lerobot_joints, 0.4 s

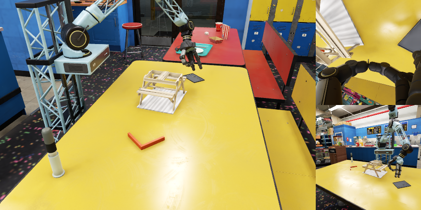R joints -39 50 -7 88 -30 61 -3, 708 266 140, 10 -56 -82, 59 70 -41, 0, tips 0 -13 158, 30 110 168, 0 10 160, -30 111 167. Torso joints 509. Base. Camera 730 -1325 729, -13 86 -49, 99 14 -1
{"j1.pos": -39.1, "j2.pos": 49.9, "j3.pos": -7.3, "j4.pos": 88.1, "j5.pos": -30.1, "j6.pos": 61.0, "j7.pos": -2.8, "grip.pos": 0, "thumb_x.pos": 0.0, "thumb_y.pos": -12.8, "thumb_z.pos": 157.7, "index_x.pos": 30.3, "index_y.pos": 110.1, "index_z.pos": 167.7, "middle_x.pos": 0.0, "middle_y.pos": 10.0, "middle_z.pos": 160.0, "ring_x.pos": -30.3, "ring_y.pos": 111.1, "ring_z.pos": 167.1, "t1.pos": 509.3, "forward.pos": 0.0, "left.pos": 0.0, "turn_left.pos": 0.0}

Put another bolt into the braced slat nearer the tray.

{"j1.pos": -49.4, "j2.pos": 55.5, "j3.pos": -20.8, "j4.pos": 90.0, "j5.pos": -37.0, "j6.pos": 70.0, "j7.pos": 20.5, "grip.pos": 0, "thumb_x.pos": 0.0, "thumb_y.pos": -11.0, "thumb_z.pos": 156.7, "index_x.pos": 30.3, "index_y.pos": 110.2, "index_z.pos": 167.6, "middle_x.pos": 0.0, "middle_y.pos": 8.0, "middle_z.pos": 159.0, "ring_x.pos": -30.3, "ring_y.pos": 110.7, "ring_z.pos": 167.5, "t1.pos": 509.3, "forward.pos": 0.0, "left.pos": 0.0, "turn_left.pos": 0.0}
